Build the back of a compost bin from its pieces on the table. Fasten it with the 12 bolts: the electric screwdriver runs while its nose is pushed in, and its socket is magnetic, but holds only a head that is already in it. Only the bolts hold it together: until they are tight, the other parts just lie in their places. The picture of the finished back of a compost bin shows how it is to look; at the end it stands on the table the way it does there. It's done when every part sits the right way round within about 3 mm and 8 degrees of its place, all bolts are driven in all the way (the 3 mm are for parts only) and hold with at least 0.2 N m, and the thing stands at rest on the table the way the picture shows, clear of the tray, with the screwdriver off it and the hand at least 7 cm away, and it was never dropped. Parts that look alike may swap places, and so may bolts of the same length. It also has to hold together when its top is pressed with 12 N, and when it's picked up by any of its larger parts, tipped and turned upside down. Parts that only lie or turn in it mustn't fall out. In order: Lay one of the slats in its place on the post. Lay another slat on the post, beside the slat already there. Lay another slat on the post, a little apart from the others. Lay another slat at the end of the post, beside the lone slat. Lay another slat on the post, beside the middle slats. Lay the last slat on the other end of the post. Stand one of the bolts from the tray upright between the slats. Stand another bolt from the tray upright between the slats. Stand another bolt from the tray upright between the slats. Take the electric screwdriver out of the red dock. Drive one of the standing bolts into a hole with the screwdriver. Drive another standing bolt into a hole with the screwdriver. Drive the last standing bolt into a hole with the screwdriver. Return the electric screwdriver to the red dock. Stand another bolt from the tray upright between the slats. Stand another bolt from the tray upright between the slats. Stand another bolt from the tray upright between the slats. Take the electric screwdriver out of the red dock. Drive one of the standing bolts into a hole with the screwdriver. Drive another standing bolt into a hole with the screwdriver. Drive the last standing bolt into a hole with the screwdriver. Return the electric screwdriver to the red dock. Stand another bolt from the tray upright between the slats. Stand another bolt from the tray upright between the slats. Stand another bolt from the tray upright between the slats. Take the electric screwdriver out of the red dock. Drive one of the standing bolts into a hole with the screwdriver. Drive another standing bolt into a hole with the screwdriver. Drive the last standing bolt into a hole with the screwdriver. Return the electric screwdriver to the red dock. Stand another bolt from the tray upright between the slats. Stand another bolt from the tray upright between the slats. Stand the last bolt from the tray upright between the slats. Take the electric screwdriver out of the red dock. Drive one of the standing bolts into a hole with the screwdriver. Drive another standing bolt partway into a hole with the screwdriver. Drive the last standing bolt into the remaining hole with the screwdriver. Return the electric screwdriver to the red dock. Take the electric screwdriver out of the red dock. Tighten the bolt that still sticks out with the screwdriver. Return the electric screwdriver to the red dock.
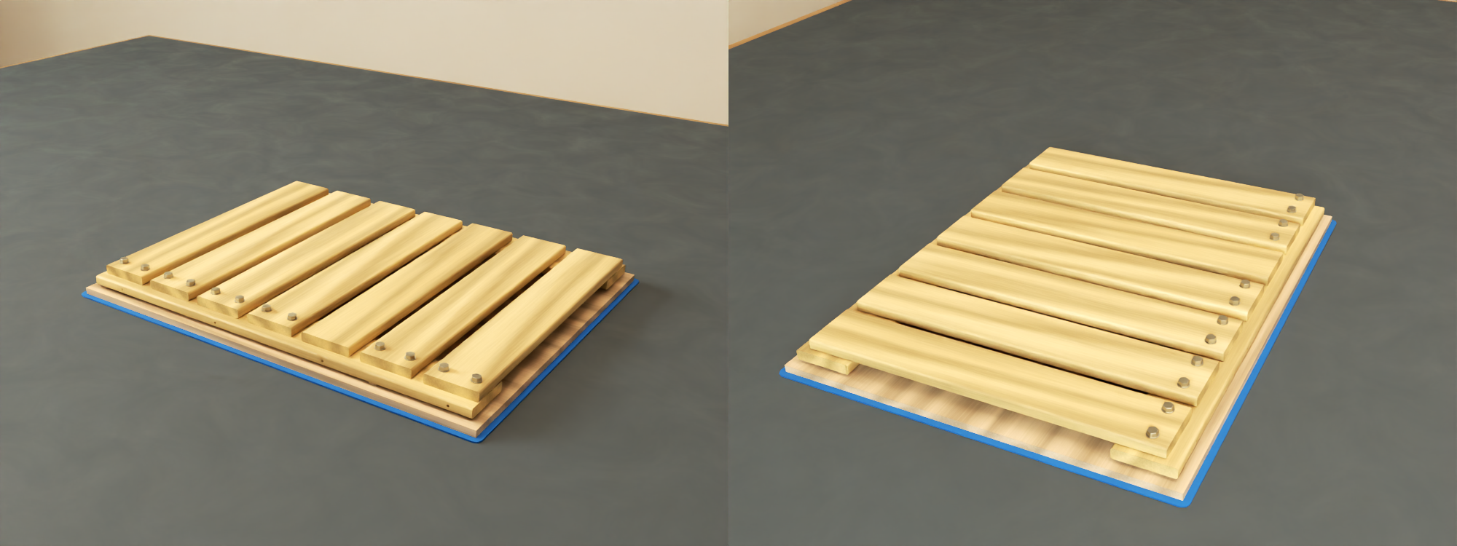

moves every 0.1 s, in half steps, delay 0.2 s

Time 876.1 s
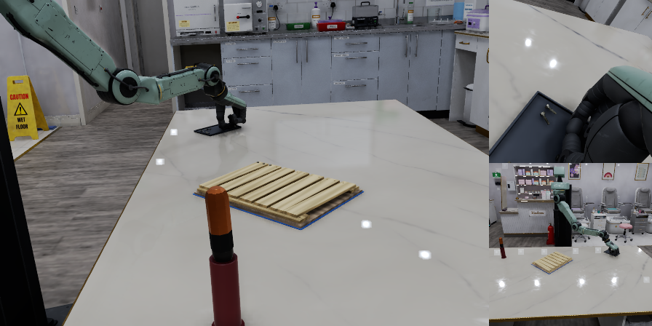C519 R477612687491599513572498570000t522548628i525564631m508552590r487548580e407553591

Ri500498499m500500496r500500496
R500498500m500500496r500500497
R500494500m500500496r500501497
R501490502m500500497r500501498
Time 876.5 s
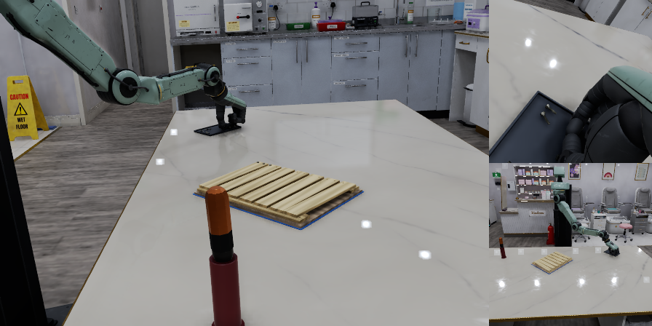C519 R477612687491599513572498570000t522548628i525564630m508552585r487548575e407553591

R501486502m500501498r500501498
R500486500m500501498
R502490499r500501499
hold
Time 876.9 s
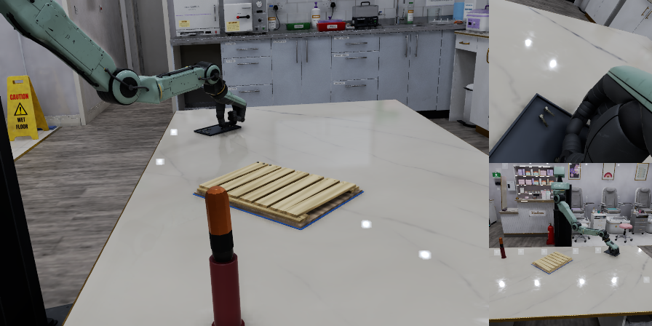C519 R477610687491599513572498570000t522548628i525564630m508552581r487549572e407553591

R500498500
hold
hold
hold
hold
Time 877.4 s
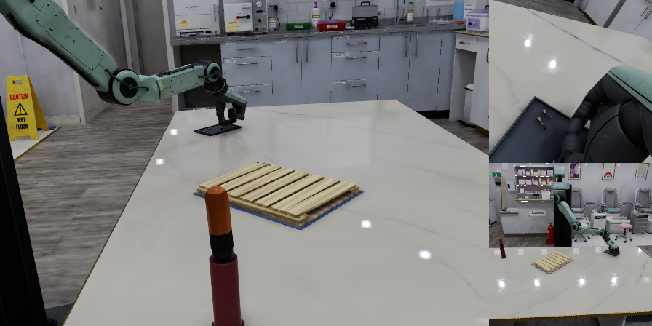C519 R477609687491599513572498570000t522548628i525564630m508553580r487550571e407553591

hold
R500490497
R501476494
R505470476500506500500
R510474454499512498500
R517482429496518498500
